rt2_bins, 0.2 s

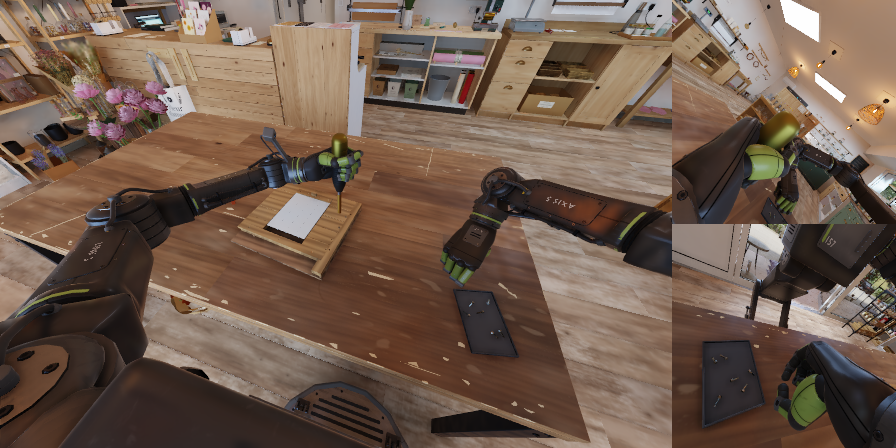R 440 -181 71, -13 -10 -99, -87 49 6, 0, tips 18 37 107, 19 57 108, 6 43 74, -10 40 66, -21 39 60. L 520 95 269, -44 -89 8, -89 42 -18, 0, tips 37 -65 103, 20 -35 72, 5 -33 72, -9 -29 69, -20 -28 67. Base. Head 17 47. Camera 100 24 545, 65 20 -73, 29 -96 0

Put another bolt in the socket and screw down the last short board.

0 123 124 124 128 119 156 255 128 128 128 128 128 128 128 128 128 128 128 128 128 128 128 128 128 128 128 128 128 254 128 128 127 128 128 128 128 128 128 128 128 128 128 128 128 128 128 128 128 128
